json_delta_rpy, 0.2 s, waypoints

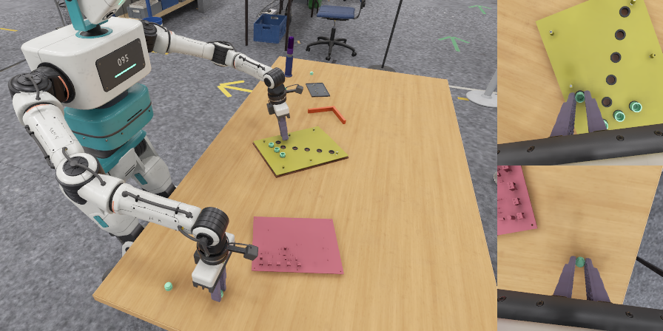R 610 -382 18, 0 0 -100, 0 -100 0, 19. L 585 325 33, 19 10 -98, 50 -87 0, 18. Base. Camera 824 -743 783, -27 72 -64, 94 35 0

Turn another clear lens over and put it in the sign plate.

{"right": {"position": {"x": 0.0, "y": 0.0, "z": -1.0}, "grip": 0.11}, "left": {"position": {"x": 0.8, "y": 0.4, "z": -2.8}, "rotation": {"roll": -2.0, "pitch": 4.0, "yaw": -0.1}, "grip": 0.00}}
